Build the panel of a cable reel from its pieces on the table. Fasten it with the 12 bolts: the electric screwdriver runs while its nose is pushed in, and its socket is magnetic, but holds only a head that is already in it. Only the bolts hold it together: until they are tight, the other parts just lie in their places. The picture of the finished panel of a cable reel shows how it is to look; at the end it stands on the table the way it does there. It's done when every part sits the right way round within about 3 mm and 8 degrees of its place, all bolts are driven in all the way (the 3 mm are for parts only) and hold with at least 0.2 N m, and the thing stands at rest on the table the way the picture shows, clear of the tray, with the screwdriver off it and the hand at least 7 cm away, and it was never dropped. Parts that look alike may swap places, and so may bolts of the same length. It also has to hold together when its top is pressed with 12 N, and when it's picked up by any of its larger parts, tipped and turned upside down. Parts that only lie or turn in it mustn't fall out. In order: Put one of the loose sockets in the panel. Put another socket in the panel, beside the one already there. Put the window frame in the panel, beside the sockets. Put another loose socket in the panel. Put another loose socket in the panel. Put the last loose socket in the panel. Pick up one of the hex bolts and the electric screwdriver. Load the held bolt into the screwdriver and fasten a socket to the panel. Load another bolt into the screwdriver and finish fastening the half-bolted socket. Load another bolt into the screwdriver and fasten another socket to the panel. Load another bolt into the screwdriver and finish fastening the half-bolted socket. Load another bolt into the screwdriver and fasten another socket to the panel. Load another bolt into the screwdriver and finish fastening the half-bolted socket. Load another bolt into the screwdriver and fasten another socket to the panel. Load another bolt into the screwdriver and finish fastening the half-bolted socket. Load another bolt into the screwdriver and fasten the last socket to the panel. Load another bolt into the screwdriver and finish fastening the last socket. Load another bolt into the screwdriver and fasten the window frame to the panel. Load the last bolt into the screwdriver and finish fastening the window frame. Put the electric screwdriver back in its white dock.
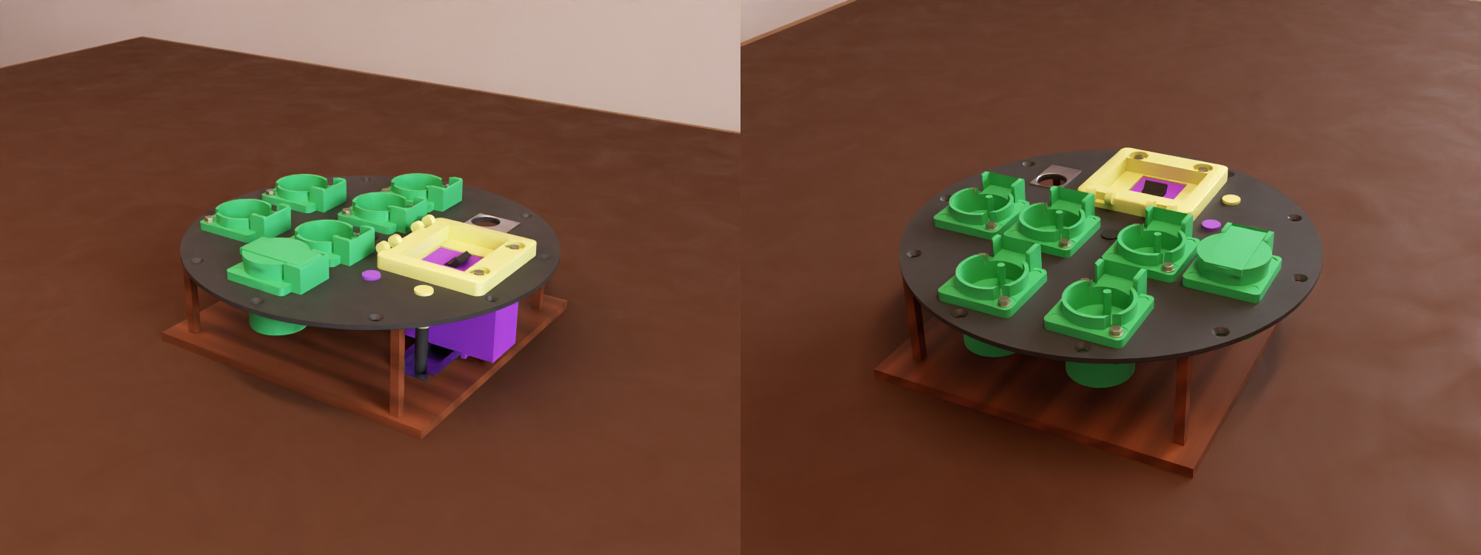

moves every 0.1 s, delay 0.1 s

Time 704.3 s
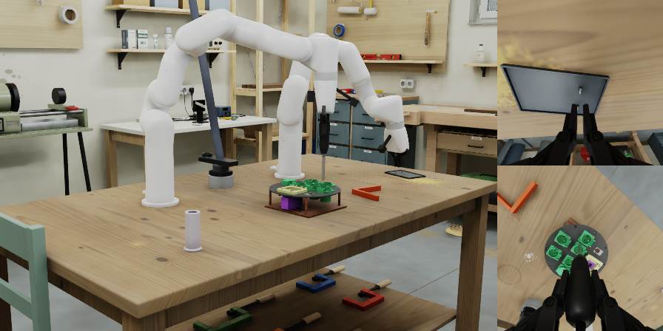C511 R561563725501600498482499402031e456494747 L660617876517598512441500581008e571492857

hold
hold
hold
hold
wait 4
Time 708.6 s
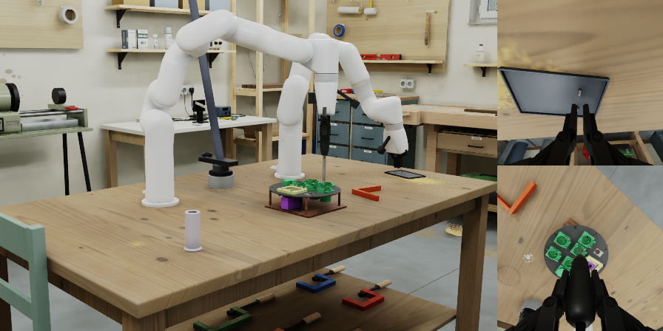C511 R562565725501600498482498402031e457494748 L660618875519597513443500582008e572493857

R503506500 L498511498502505497500
R501505500 L499510498501503498500
R500502500 L500507500
R500501500 L500505501
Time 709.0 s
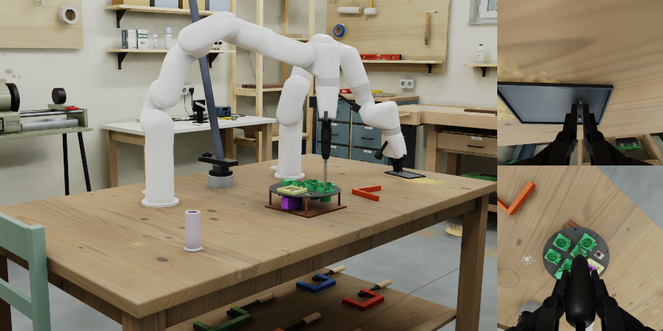C511 R562568725501600498482499402031e458495748 L659622875523596514449500586008e574494856

hold
R500500500
hold
hold
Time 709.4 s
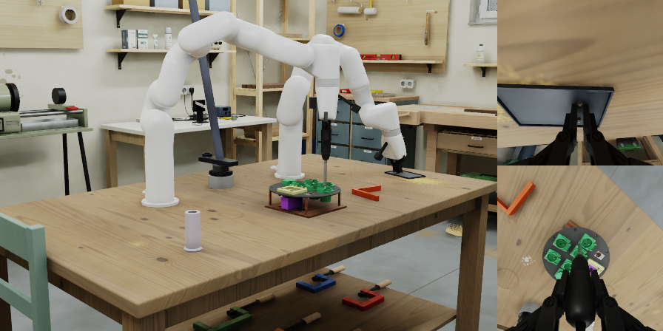C511 R562568725501600498482499402031e458495748 L660623875523596514448500586008e575494856

hold
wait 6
L500500500500500500495
R500500500
R500501500
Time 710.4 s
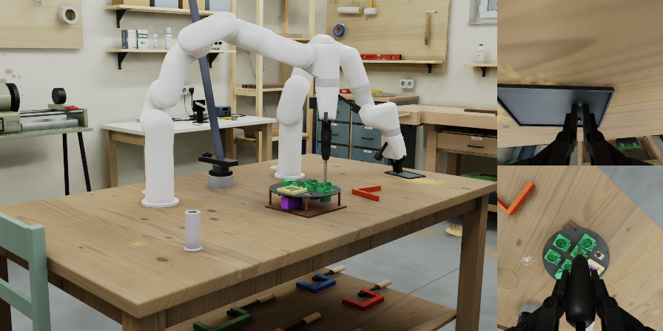C511 R562568725501600498482499402031e458495748 L660623875523596514448500586008e575494856

R500503500
R500503500
hold
R500501500
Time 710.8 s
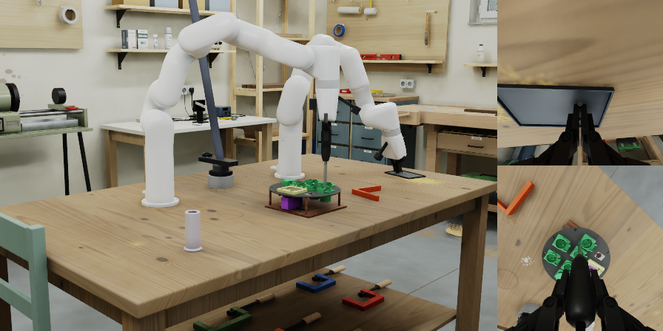C511 R563570725501600498482499402031e458495748 L660623875523596514449500586002e575494856

R500503500
R500504500 L500498499
R500505500 L500494499
R500505500 L498491496499500501500
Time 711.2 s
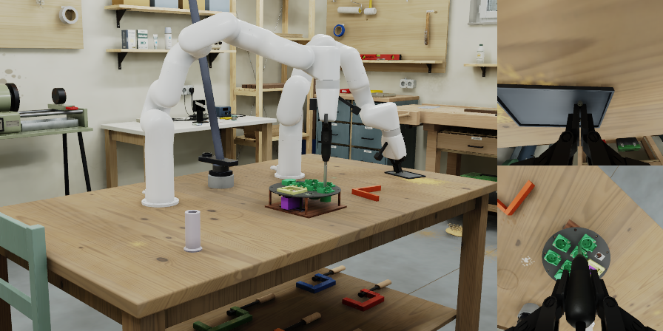C511 R563570725501600498482499402031e458495748 L659623875523596514448500586002e575494856

R500505500 L494490492498500503500
L490490485498500505500
R499506500 L485491479497500506500
L480493472495501508500
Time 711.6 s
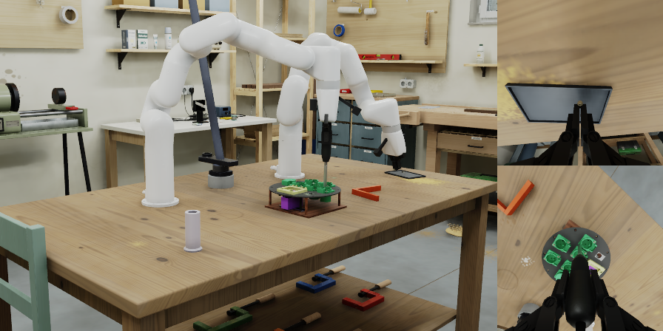C511 R563570725500600498482499402031e459495748 L657619871520597512448500586002e570492857

L476494468494500510500
R500505500 L475495465494500511500
R500506500 L474495463494500511500
L474495463493500511500
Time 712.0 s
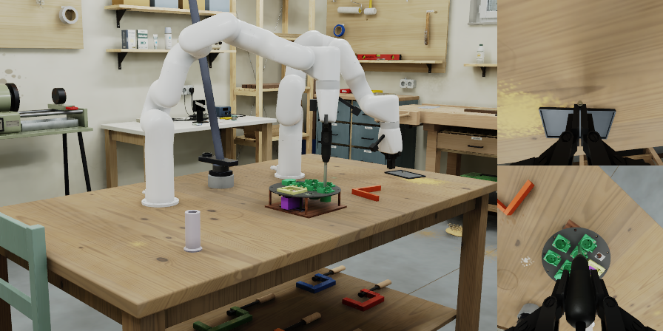C511 R563570725501600498482499402031e459495748 L649616860509599505449500586002e563489857

L474496460493501512500
L474497462494501512500
L475497462494500511500
R499505500 L475497463493500511500
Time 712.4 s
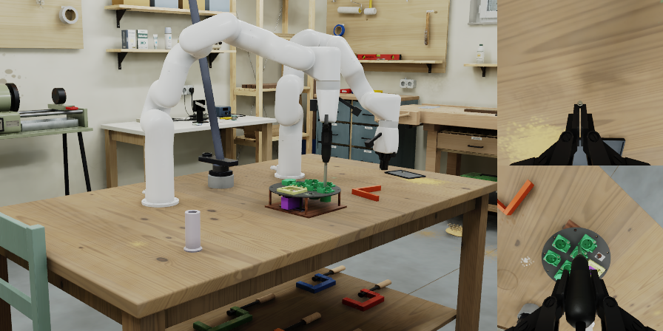C511 R563570725500600498482499402031e459495748 L636614842490599495450500586002e559489856

L475496463493500512500
L476495464493500511500
R499506500 L475495463493500511500
L474496464494500511500
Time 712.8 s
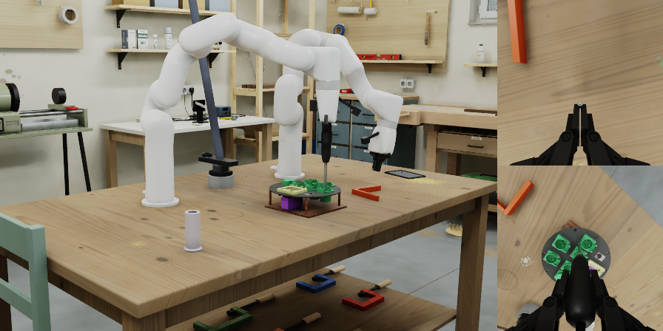C511 R563571725501600499482499402031e459495748 L625613826475596486450500586002e558488854

L475496464494500511500
L474497463493500512500
R500506500 L476496465493500511500
L475495465493501511500
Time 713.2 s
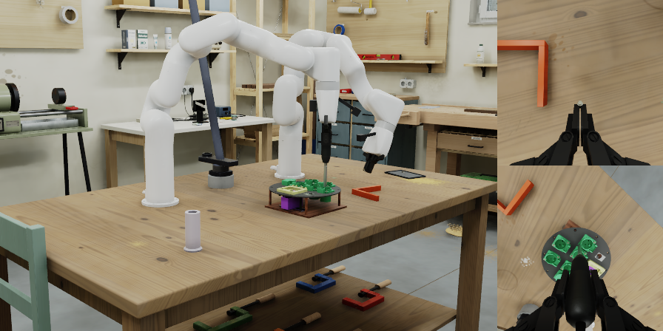C511 R563571725501600498482499402031e458495748 L614611810460589477450499586002e560489852

R499506500 L475495464493500511500
L477495465494499511500
L476495463493500511500
L475496464493500511500
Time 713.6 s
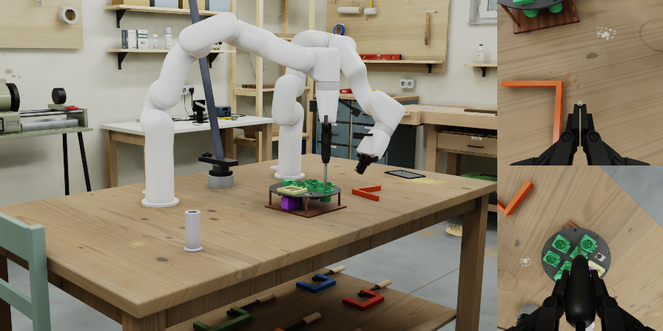C511 R563571725501600499482499402031e458495748 L604609797448580470450500587002e563490849

R500506500 L476497463493500511500
L476497464493500511500
L476495465493500511500
L475494466494500511500
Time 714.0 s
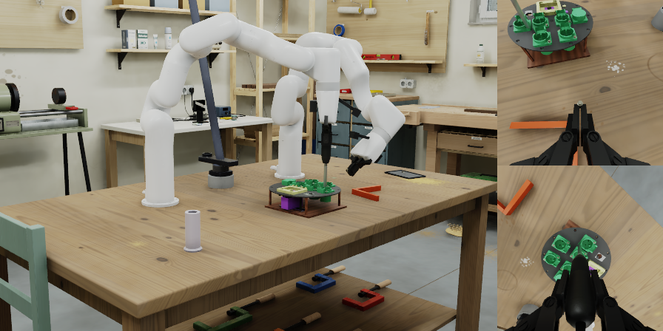C511 R563571725501600499482499402031e459495748 L592607779434565463451500587002e568492844

R499506500 L475494465494500510500
L477496468494500510500
R500506500 L482497473495499508500
R500506500 L485497479496499506500
